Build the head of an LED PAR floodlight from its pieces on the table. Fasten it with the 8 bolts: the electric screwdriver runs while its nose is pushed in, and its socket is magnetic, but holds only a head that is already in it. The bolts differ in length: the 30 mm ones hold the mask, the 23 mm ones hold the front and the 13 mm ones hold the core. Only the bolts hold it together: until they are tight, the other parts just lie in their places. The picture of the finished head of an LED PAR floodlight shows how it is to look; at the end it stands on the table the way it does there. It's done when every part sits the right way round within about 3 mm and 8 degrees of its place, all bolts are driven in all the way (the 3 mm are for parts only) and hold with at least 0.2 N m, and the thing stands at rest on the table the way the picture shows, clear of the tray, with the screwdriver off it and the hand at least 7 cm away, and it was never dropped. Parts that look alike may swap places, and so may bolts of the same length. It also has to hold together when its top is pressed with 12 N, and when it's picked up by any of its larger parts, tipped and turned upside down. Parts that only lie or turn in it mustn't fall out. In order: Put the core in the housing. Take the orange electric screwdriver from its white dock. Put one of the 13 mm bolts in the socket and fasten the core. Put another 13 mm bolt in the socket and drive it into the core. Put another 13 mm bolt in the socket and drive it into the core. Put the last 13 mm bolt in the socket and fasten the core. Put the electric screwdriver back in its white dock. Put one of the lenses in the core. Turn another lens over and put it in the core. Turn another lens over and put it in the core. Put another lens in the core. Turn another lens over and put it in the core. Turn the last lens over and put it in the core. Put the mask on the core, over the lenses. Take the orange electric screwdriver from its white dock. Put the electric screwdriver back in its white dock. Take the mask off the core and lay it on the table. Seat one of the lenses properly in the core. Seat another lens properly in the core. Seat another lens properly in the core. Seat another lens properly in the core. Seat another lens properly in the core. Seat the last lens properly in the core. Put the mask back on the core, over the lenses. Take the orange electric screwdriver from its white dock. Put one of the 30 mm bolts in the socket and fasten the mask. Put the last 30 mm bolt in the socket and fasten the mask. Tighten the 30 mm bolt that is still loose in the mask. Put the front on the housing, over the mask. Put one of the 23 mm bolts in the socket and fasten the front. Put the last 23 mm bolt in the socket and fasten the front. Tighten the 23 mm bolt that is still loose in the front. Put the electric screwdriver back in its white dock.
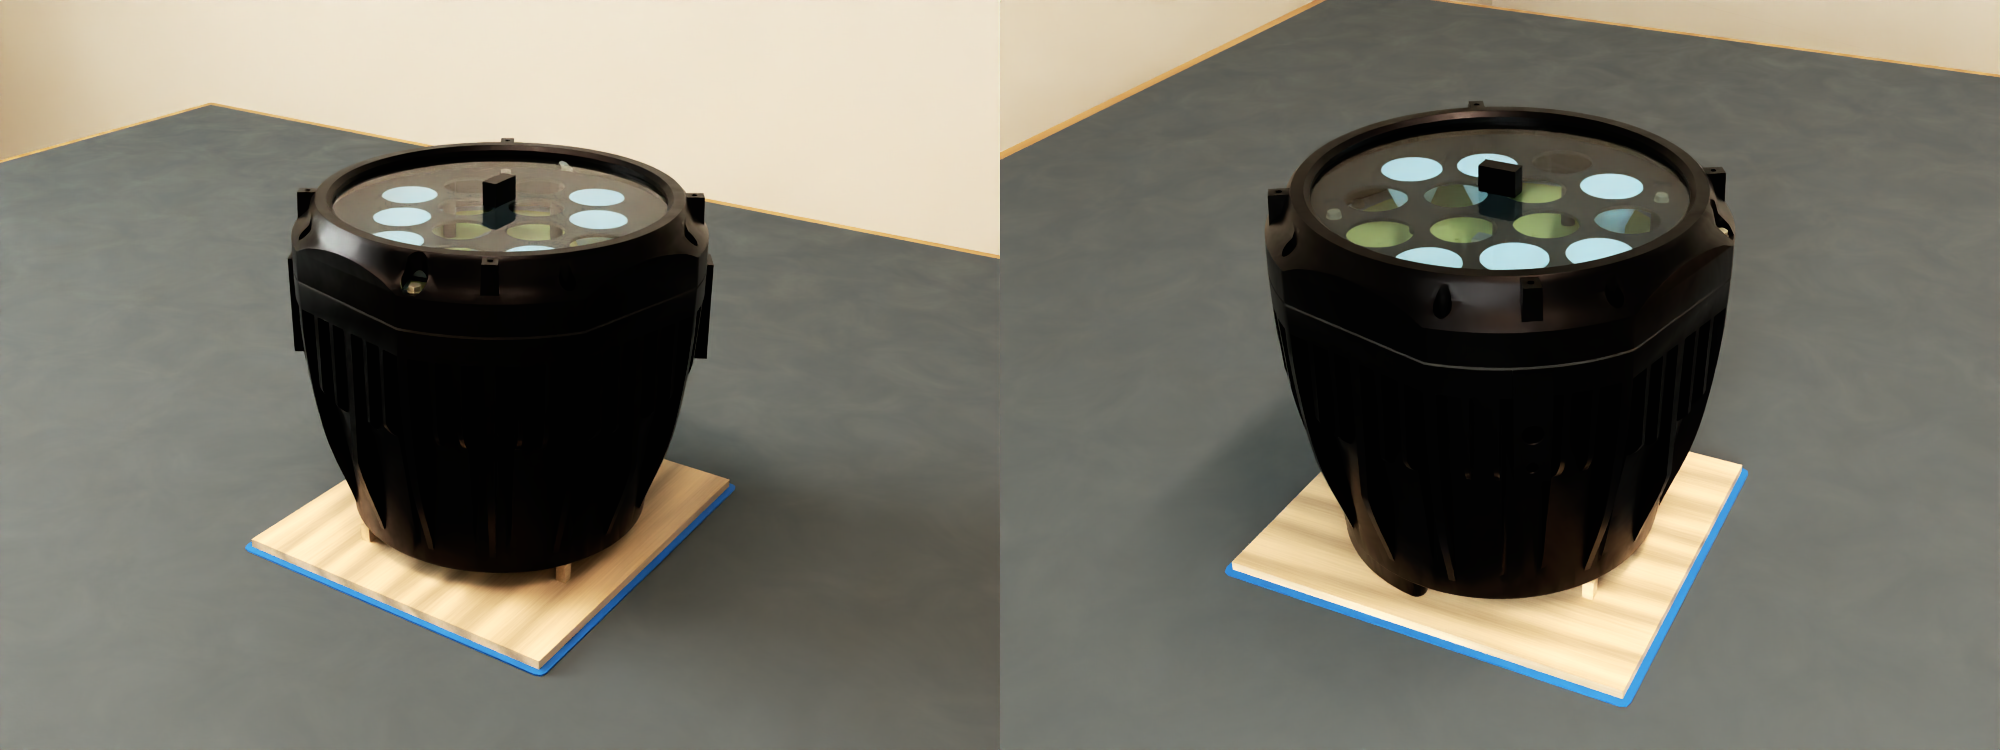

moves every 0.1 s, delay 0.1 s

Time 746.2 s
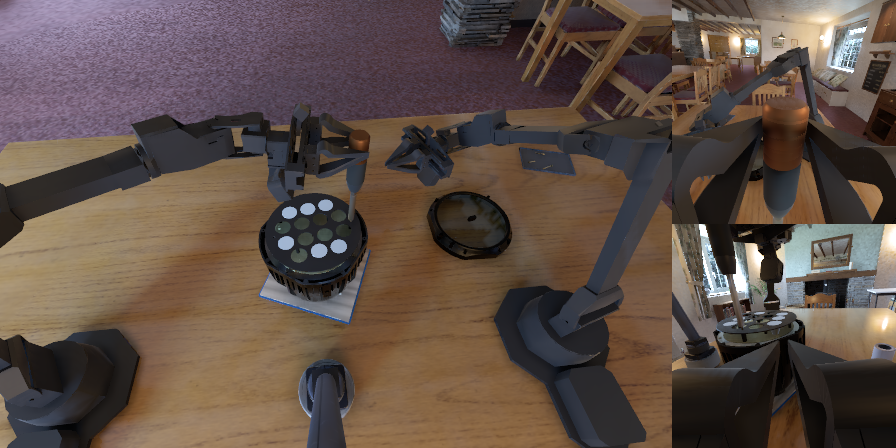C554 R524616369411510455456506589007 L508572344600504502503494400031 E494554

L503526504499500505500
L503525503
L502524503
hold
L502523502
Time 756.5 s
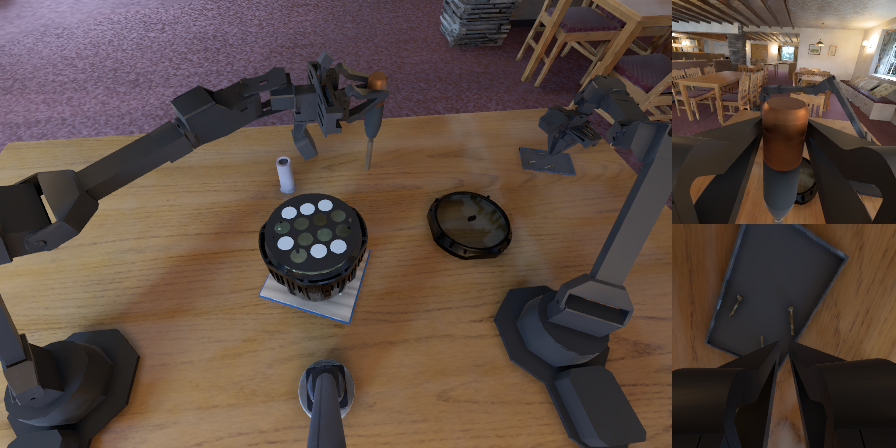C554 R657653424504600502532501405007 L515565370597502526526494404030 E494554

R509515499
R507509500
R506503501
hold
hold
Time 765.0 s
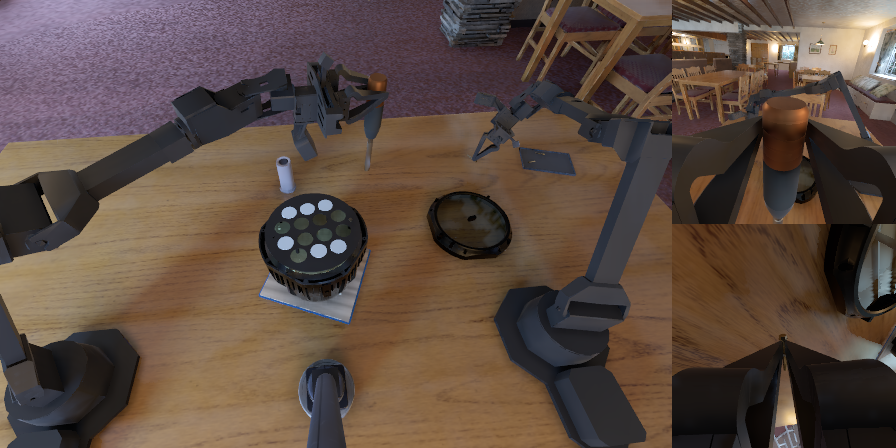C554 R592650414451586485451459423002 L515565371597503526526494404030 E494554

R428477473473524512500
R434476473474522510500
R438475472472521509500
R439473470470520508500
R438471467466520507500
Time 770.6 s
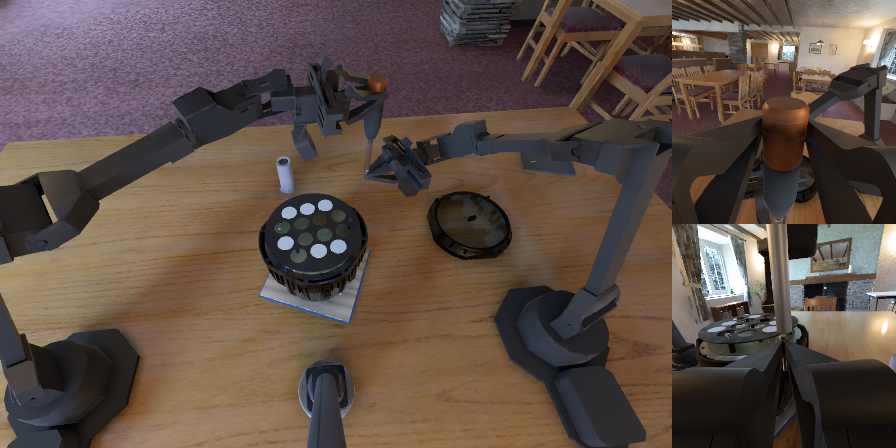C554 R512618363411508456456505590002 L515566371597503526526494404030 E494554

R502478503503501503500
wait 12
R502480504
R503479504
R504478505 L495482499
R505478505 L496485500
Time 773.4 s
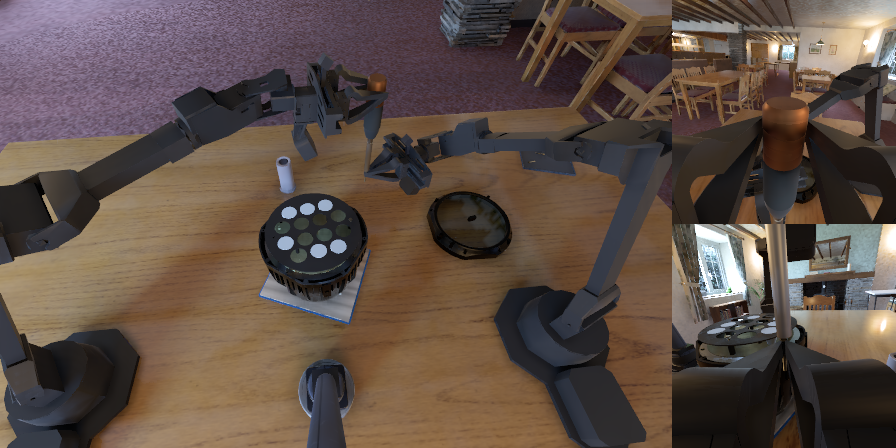C554 R512617363411509456457506590002 L515566371597503526526494404030 E494554

hold
R497486501
R501488502
R503487502
R505486503
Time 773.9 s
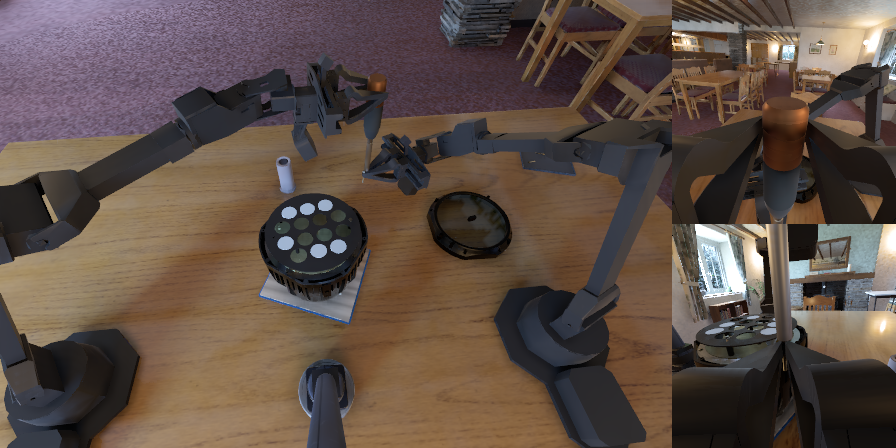C554 R511617363411509456456505590002 L515566371597503526526494404030 E494554

R505485503
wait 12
R502485504
R503485506
R503485508
R504486509
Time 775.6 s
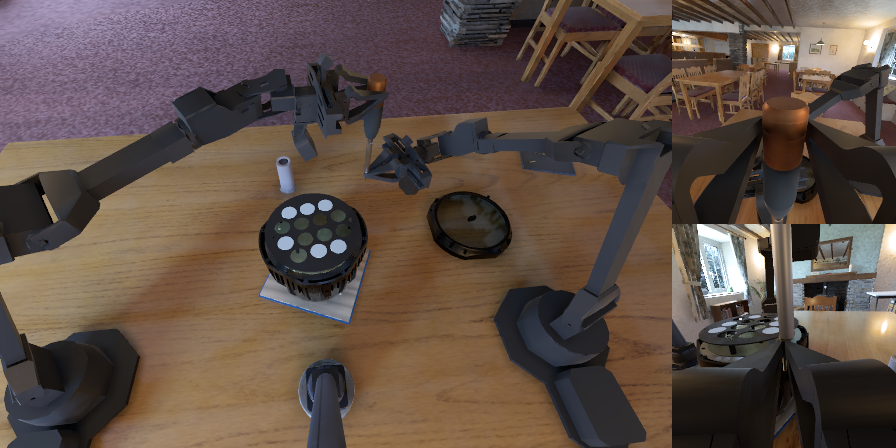C554 R512617363411509456456505590002 L515566371596503526526494404030 E494554

R504486509
hold
R501483506
R498479503
R496476501
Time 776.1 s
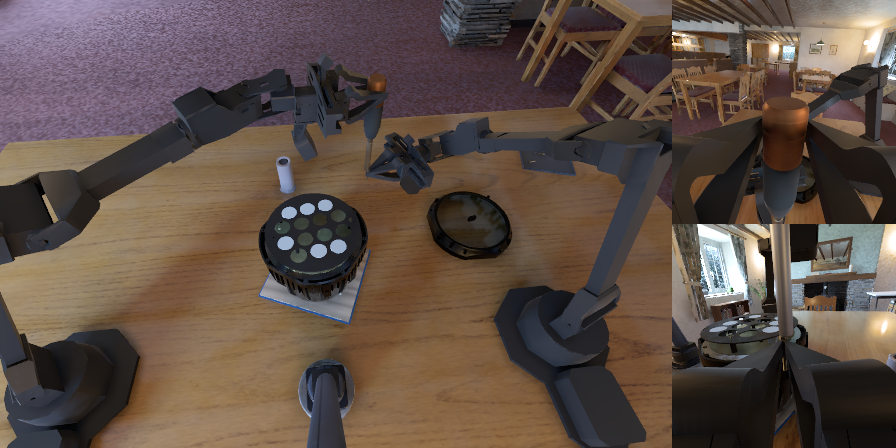C554 R513617364411509456456505590002 L515566371596503526526494404030 E494554

R495477501
R493479500
R492482499
R491484499
R491484498
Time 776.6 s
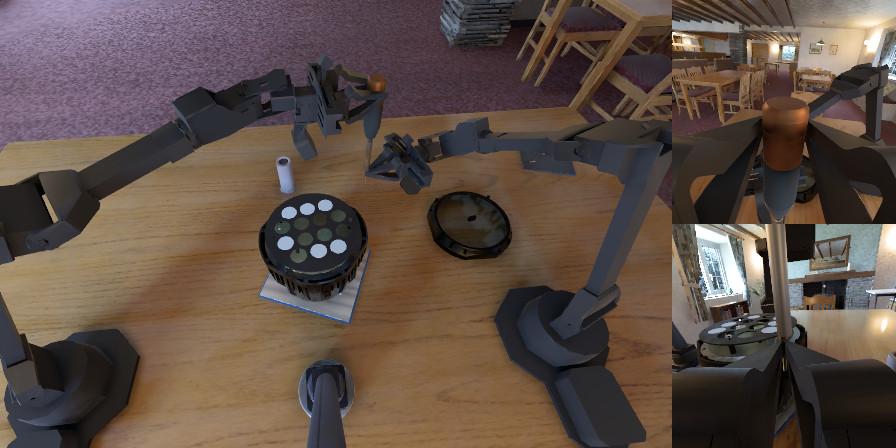C554 R512617364411509456457506590002 L515566371596503526526494404030 E494554

hold
hold
R496485500
R500487501
R502487502
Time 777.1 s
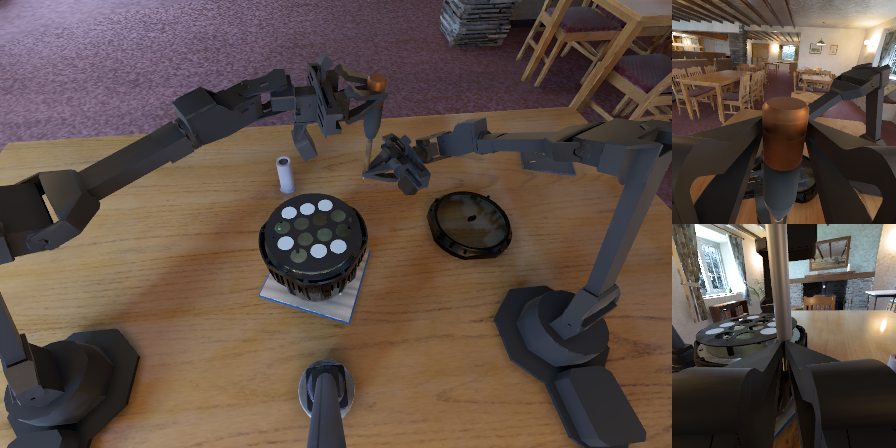C554 R511617363411509456457506590002 L515566371596503526526494404030 E494554

R504486502
R505485502
hold
hold
hold
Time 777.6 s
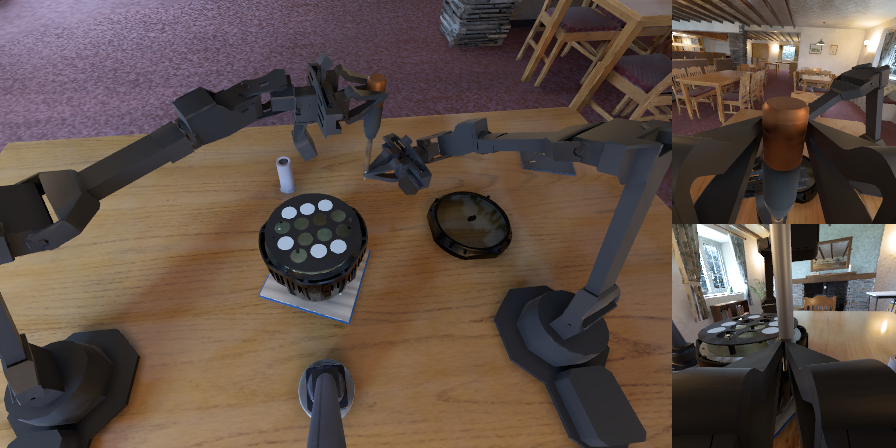C554 R512617363411509456456505590002 L515566371596503526526494404030 E494554

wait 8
R502485503
R503485505
R503485507
R504485508
hold
R503485508
R501484507
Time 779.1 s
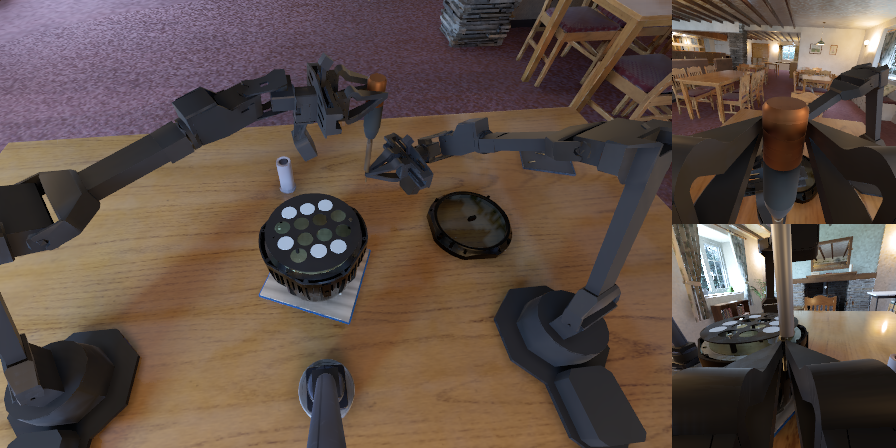C554 R513617363411509455456505590002 L515566371596503526526494404030 E494554

R499480505
R497477502
R495476501
R494477501
R493480500
R492483500
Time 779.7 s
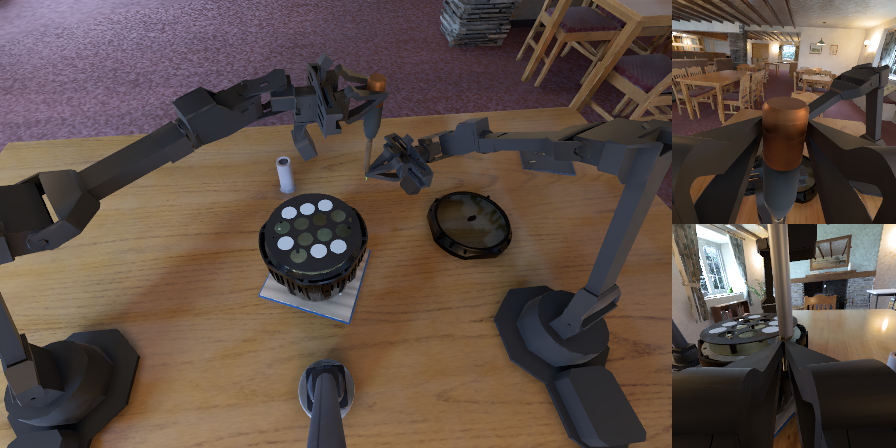C554 R513617364411509456456507590002 L515566371596503526527494404030 E494554

R492484499
R491484499
hold
R494484500
R498486501
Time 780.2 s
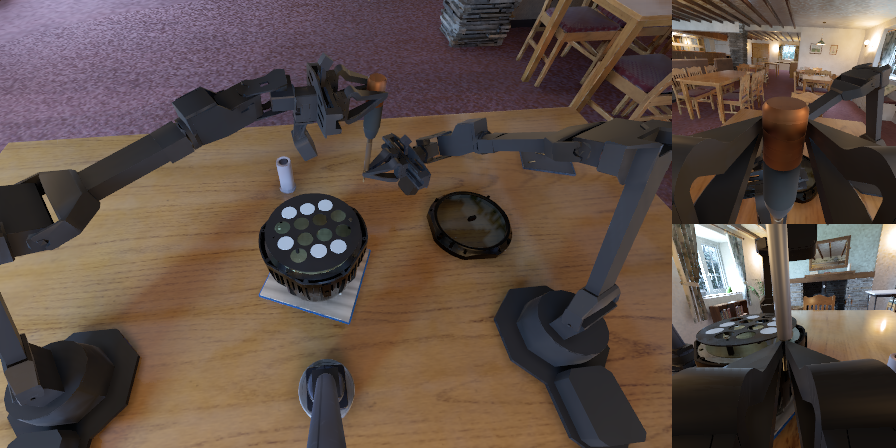C554 R511617363411510456457506590002 L515566371596503526527494404030 E494554

R501487502
R503486502
R505485503
R505484503
hold
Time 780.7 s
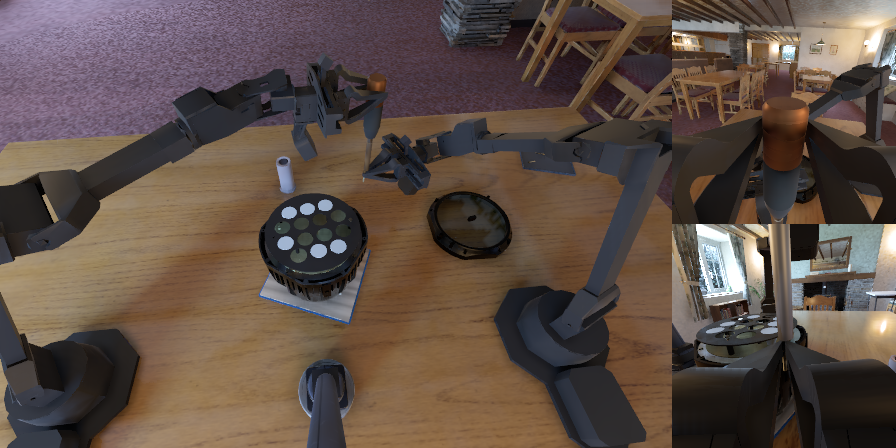C554 R512617363411509456456505590002 L515566371596503526526494404030 E494554

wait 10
R503484504
R504484505
R505481506
R505477507
R504476507
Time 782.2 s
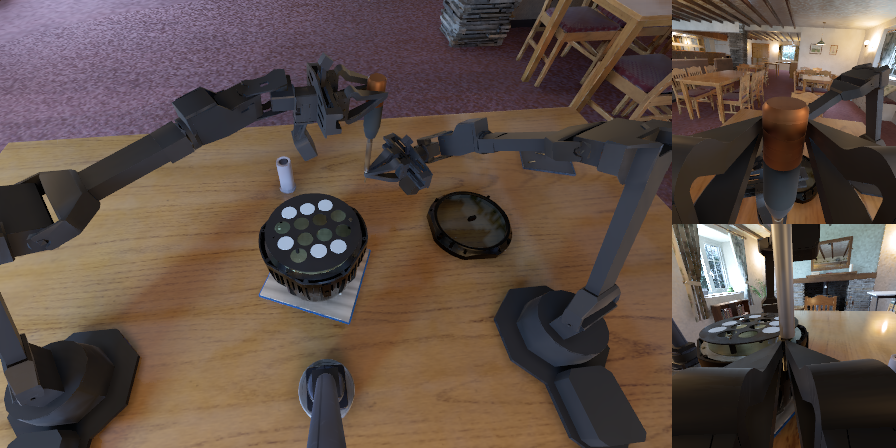C554 R513617363411509455456505590002 L515566371596503526526494404030 E494554

hold
R500476505
R497476503
R495476502
R494476501
R493477501
R492479500
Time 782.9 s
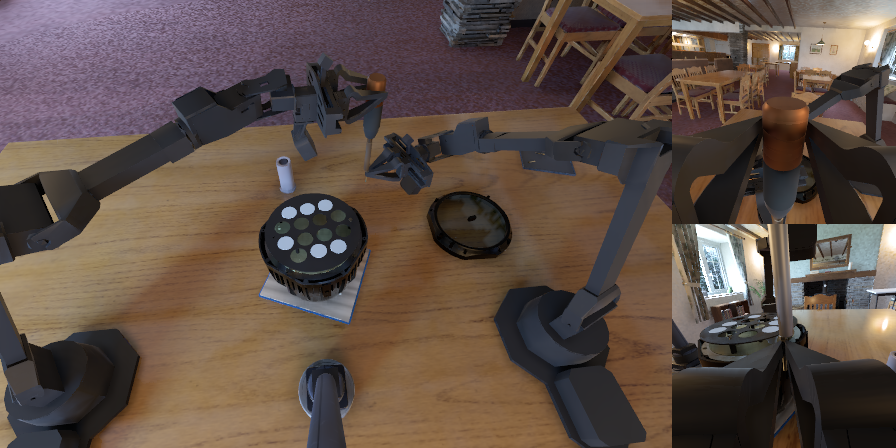C554 R513617364411510456456507590002 L515566371596503526527494404030 E494554

R492481500
R491484500
hold
R494485501
R497487501
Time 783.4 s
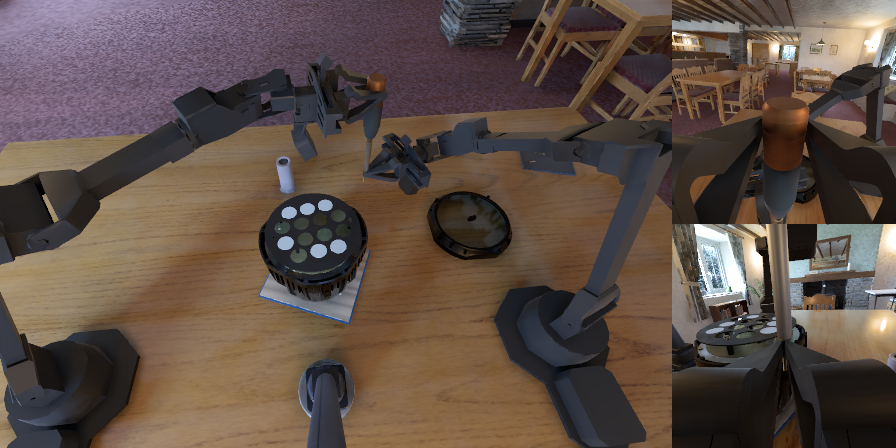C554 R512617364411510456457506590002 L515566371596503526527494404030 E494554

R501488502
R502487502
R503486502
R503485503
R503485503
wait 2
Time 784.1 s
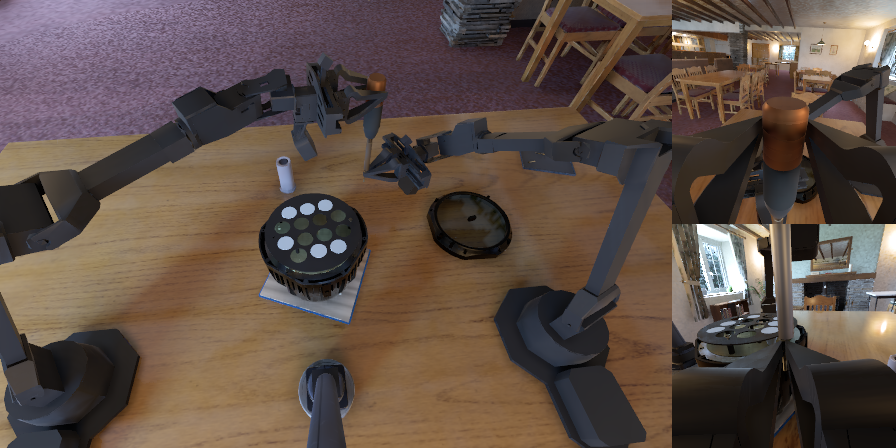C554 R512617363411509456456505590002 L515566371596503526527494404030 E494554

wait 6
R502484503502501503509
R500481501
R499478500
R499477499
R499475498
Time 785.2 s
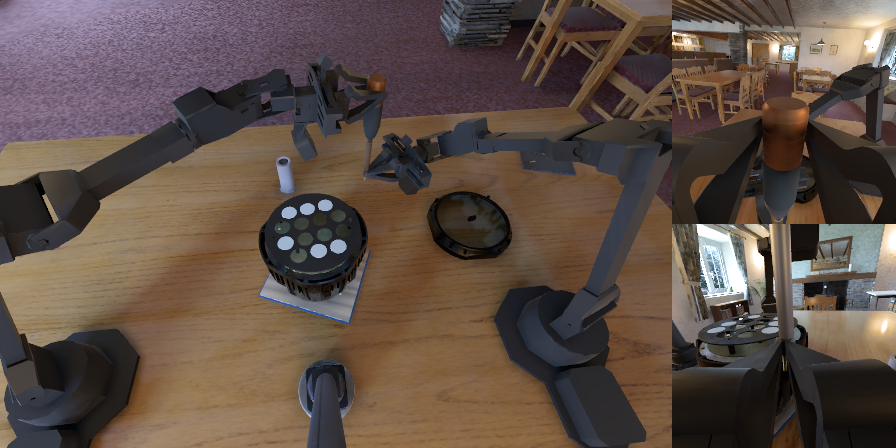C554 R512617363411510456456506590003 L515566371596503526527494404030 E494554

R499474497
R499474497503500504509
hold
hold
hold
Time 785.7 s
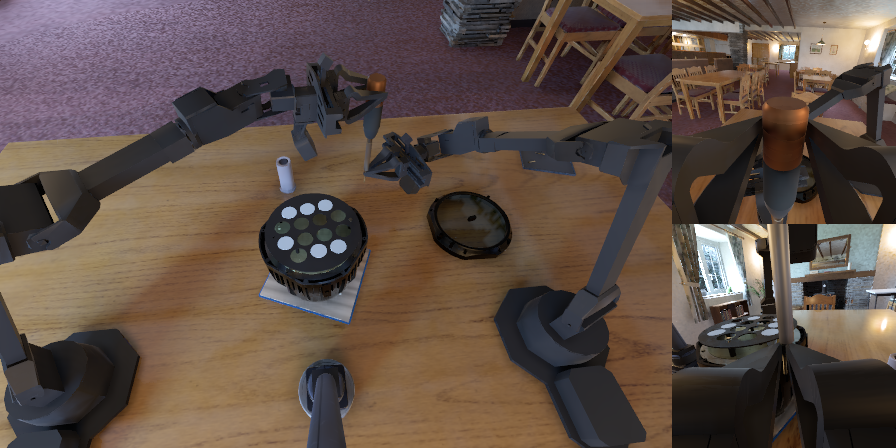C554 R512617363411510456457507590003 L515566371596503526527494404030 E494554

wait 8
R499473497504500506500 L499496499500500499500
R499469497 L501501499500500500500
R499465497504500507500 L502508499500501502500
R499462498504500508500 L504514499499501503500
R499459498505500509500 L505520500499501504500
R499456498505500510500 L506525501498501505500
L507526501
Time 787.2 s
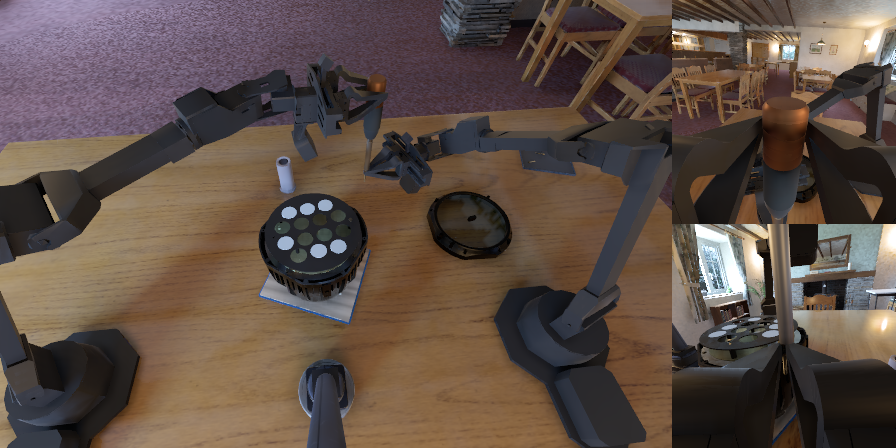C554 R512616363411510456456506590003 L515566371596503526526493404030 E494554

hold
R499456500 L505524502499501505500
hold
L505524501
hold
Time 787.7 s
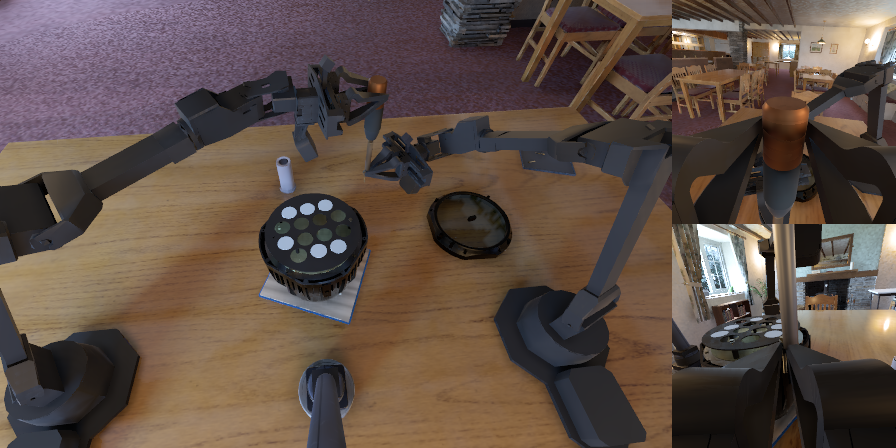C554 R512616362411510455456507589003 L515567372596503527527495404030 E494554

hold
L507522497
R500460502505502510500 L505513496499502502500
R500466502505502509500 L503502495500502500500
R500472502505502507500 L500490492501501498500
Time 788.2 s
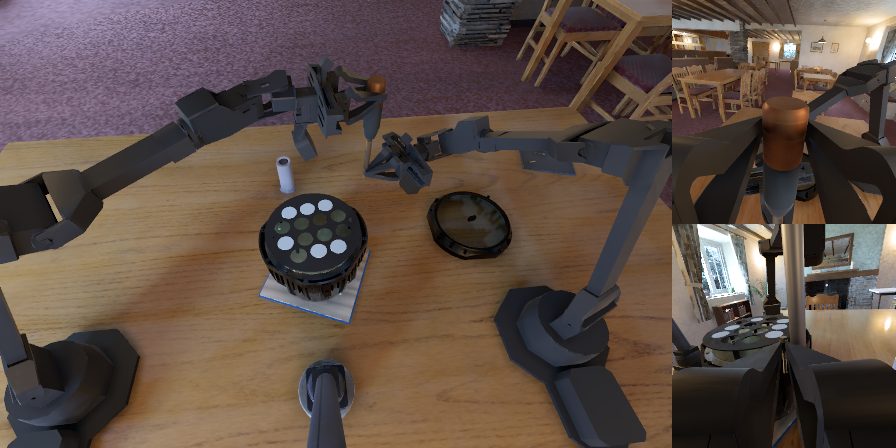C554 R512616362411510455455507589003 L515567372596504527527494404030 E494554

R501478502504501505500 L498479490501501497500
R501480502 L498477489502501497500
L498478489
R501480502 L499478489502501497500
hold
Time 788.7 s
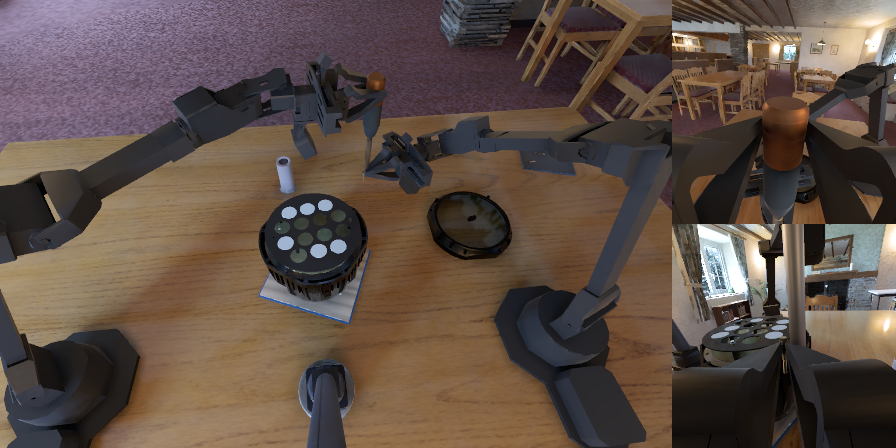C554 R512615362411510455456506589003 L514566372596503527527495404030 E494554

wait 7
L498479490
hold
hold
hold
R500484502503501504500 L497476492502501496500
R500490502503501503500 L495472494503500496500
R499494502502501503500 L494471495
R499497501502500502500
R498501499501500501500 L494471495503500495500
R498506498500500500500
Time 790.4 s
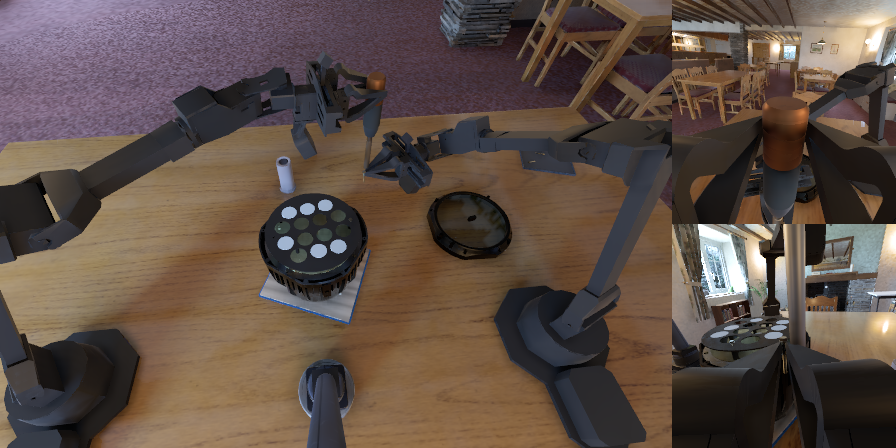C554 R512616362411509455456505589003 L514566372596503527527495404030 E494554

R497512497
R495517497
R494516497500500501500
R494511497
R496500498501500502500
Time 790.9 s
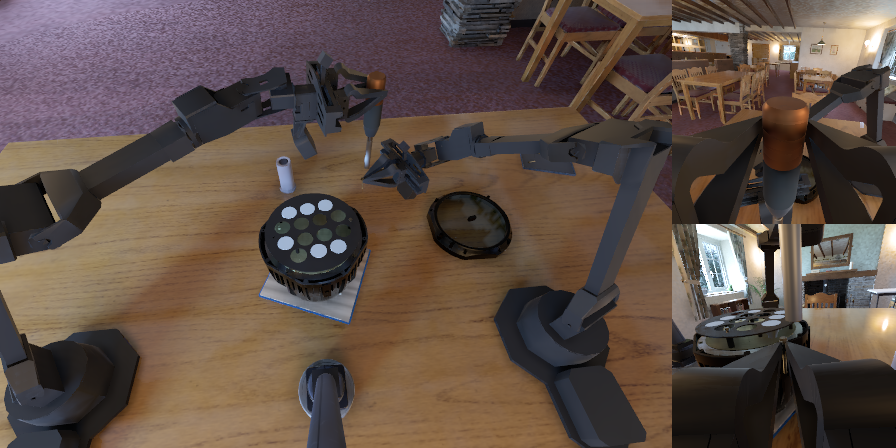C554 R511622362411510455456506590003 L514565372596502527527494404030 E494554

R497488498502499502500
R498483498503499503500
R498481498
R498481498503499503500
R498481498
hold
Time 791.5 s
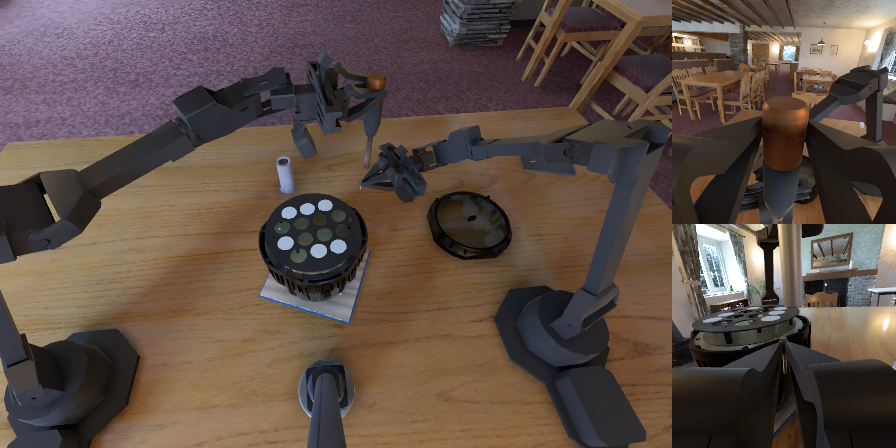C554 R511623362411510455456506589003 L514565372596502527527494404030 E494554

hold
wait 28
R499486499503499502490
R503491501502500502500
R508496505502500501500
R514498512504500501500
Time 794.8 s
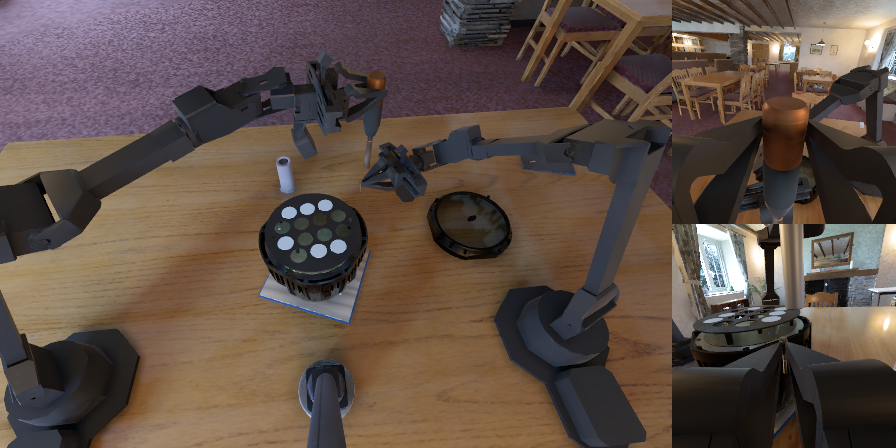C554 R511623361411510455455506589002 L514565372596502527527494404030 E494554

R520502521508500501500
R527507532515498500500
R532511542521497498500
R538515550527495496500
R542517555531494494500
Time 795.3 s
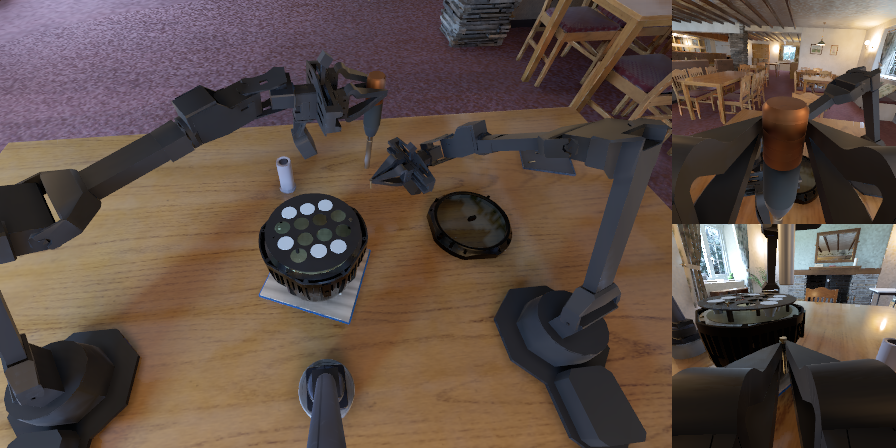C554 R518626368413517454453497588002 L514565372596502527527494404030 E494554

R542516554531494493500
R542515552529494492500
R545515551528493491500
R550516552528493490500
R554515553527493489500
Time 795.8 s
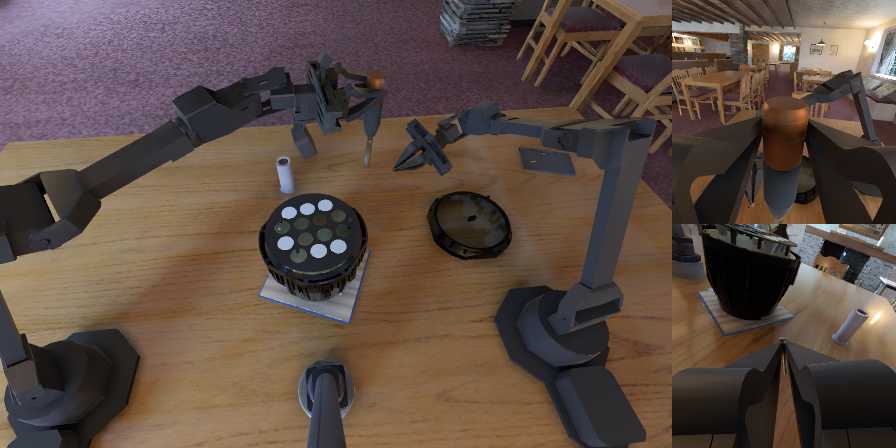C554 R536636389421545459443468576002 L514565372596502527527494404030 E494554

R558514552526494488500
R561512550525494487500
R563510547523493487500
R565508544522494486500
R567507542521494485500
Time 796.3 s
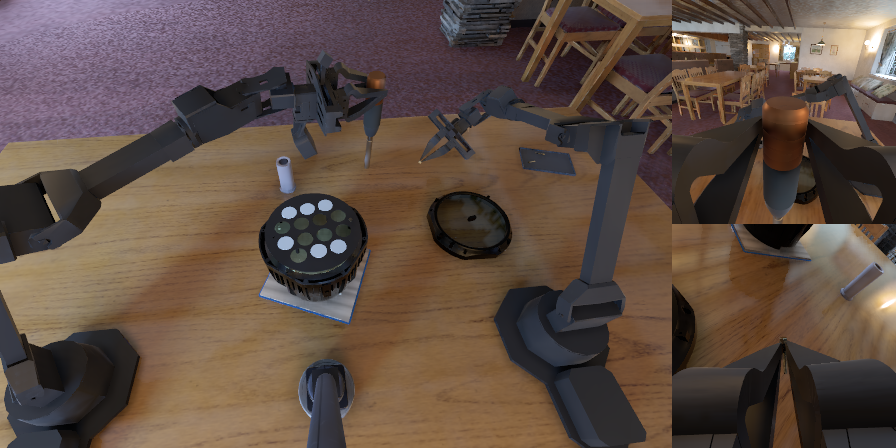C554 R559644407434569470430458558002 L514565372596502527527494404030 E494554

R568505541520494485500
R568503540519494484500
R571501539517495484500
R573498536516495483500
R575495534515495483500
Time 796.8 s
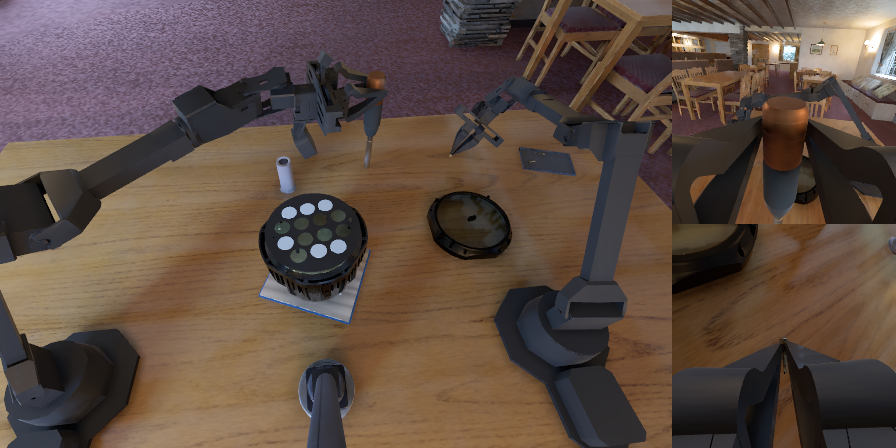C554 R585649421453586483417463542002 L514565372596502527527494404030 E494554

R576492531514495482500
R576490528513495482500
R576489524512496482500
R577489522511496482500
R576488520510497482500
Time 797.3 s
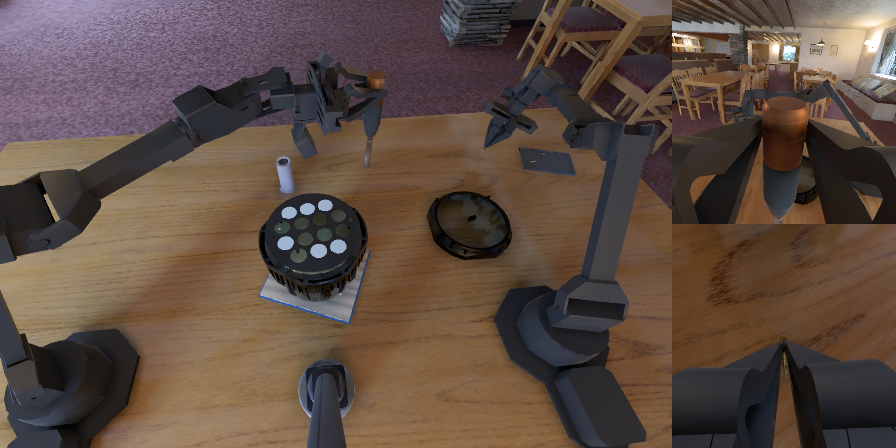C554 R611650430473596493408476531002 L514565372596502527527494404030 E494554

R573487517509497482500
R567487513508498483500
R561490510507498484500
R554496508506498486500
R543507504504498490500
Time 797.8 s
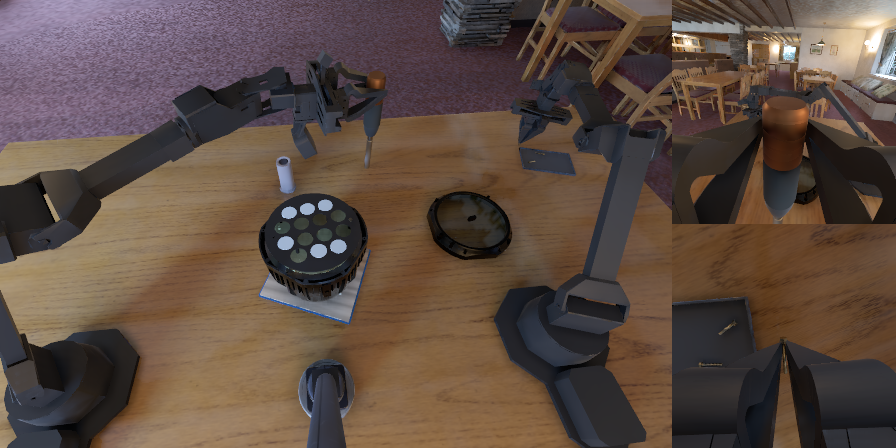C554 R637649435496600501404496526002 L514565372596502527527494404030 E494554

R532514501503499493500
R521516500
R512516500
R507510501
R505504502501499499500
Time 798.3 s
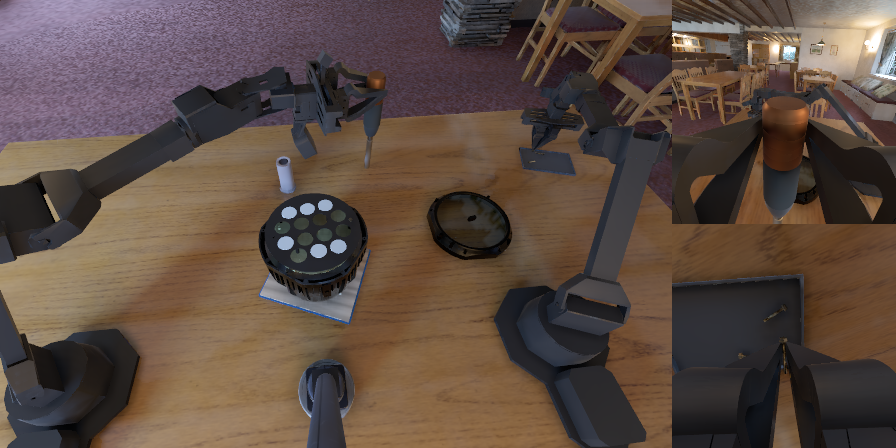C554 R649656435505600503403504525002 L514565372596502527527494404030 E494554

hold
hold
hold
hold
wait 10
R505492504
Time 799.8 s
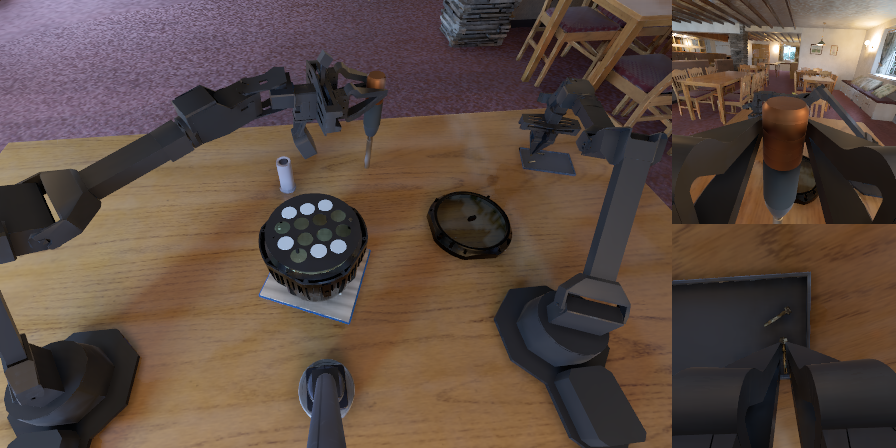C554 R650659435505600502403504524002 L514565372596502527527494404030 E494554

R507493506
R507495506
R507496505503501499515
R506496504503501499508
hold
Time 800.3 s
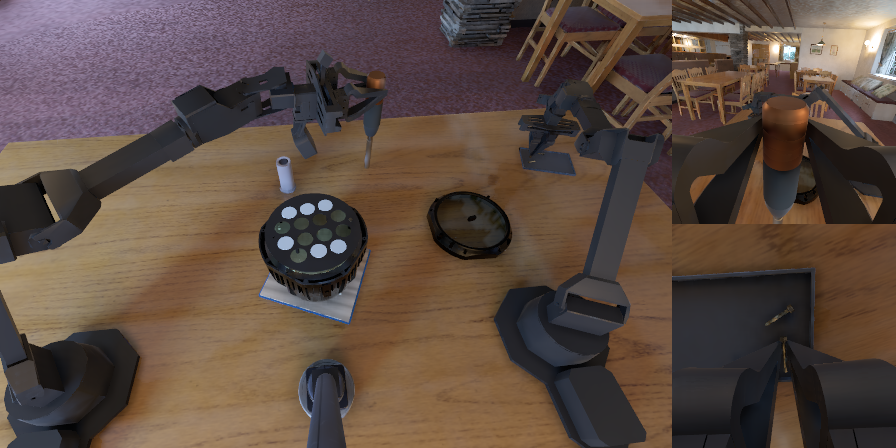C554 R650661436505600502403504524009 L514565372596502527527494404030 E494554

hold
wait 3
R503487503
R503477505504500499500
R503470507505500499500
R503465508
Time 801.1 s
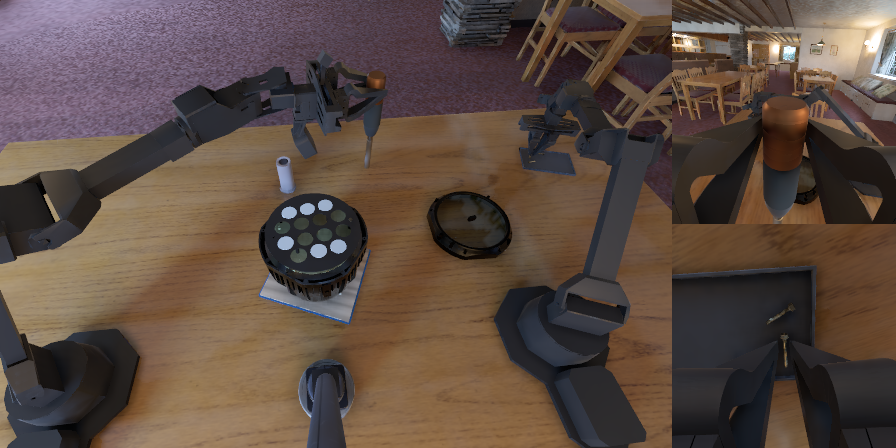C554 R650660436505600502403504524009 L514565372596502527527494404030 E494554

R503461507
R502459506
R502461506
R502462507
hold
